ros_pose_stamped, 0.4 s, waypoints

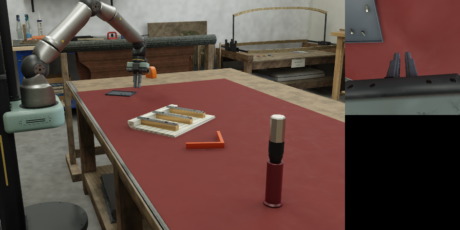R 543 175 63, -17 -24 -96, 81 -58 0, 10. Base. Camera -31 -1828 496, 34 90 -28, 93 -36 -2
pose: {position: {x: 0.5426, y: 0.1749, z: 0.0630}, orientation: {x: 0.879, y: 0.453, z: -0.132, w: 0.069}}
gripper: {position: 0.0101}
base: {forward: 0.0000, left: 0.0000, turn_left: 0.000}

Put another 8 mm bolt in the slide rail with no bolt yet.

pose: {position: {x: 0.5372, y: 0.2590, z: 0.0364}, orientation: {x: 0.910, y: 0.409, z: -0.061, w: 0.026}}
gripper: {position: 0.0096}
